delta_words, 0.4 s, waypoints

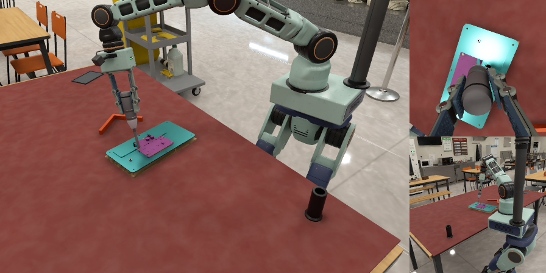R -254 490 902, 14 97 -22, -98 17 12, 36. Base. Camera 671, 0 56 83, 100 1 0

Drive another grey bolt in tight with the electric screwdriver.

R down 1 close 16 B500500500
